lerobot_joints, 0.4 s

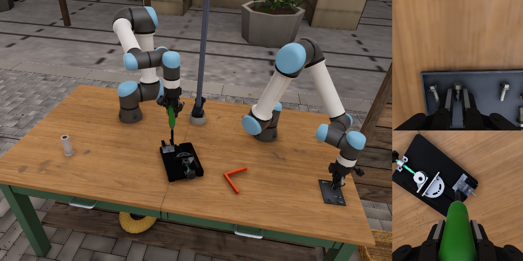R joints 33 -7 108 101 90 -122, 350 -74 270, 0 0 -100, -43 -90 0, 33. L joints -58 17 124 140 90 -147, 428 745 28, 0 -1 -100, 100 1 0, 11. Camera 1505 226 1048, -79 -12 -60, -18 98 3
{"right_j1.pos": 32.8, "right_j2.pos": -7.1, "right_j3.pos": 108.0, "right_j4.pos": 100.8, "right_j5.pos": 90.0, "right_j6.pos": -122.0, "right_grip.pos": 39, "left_j1.pos": -57.5, "left_j2.pos": 16.6, "left_j3.pos": 123.6, "left_j4.pos": 140.0, "left_j5.pos": 89.8, "left_j6.pos": -147.0, "left_grip.pos": 13}

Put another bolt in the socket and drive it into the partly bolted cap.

{"right_j1.pos": 32.8, "right_j2.pos": -7.2, "right_j3.pos": 108.8, "right_j4.pos": 101.7, "right_j5.pos": 90.0, "right_j6.pos": -122.0, "right_grip.pos": 28, "left_j1.pos": -57.6, "left_j2.pos": 16.6, "left_j3.pos": 123.6, "left_j4.pos": 140.0, "left_j5.pos": 89.8, "left_j6.pos": -147.0, "left_grip.pos": 6}
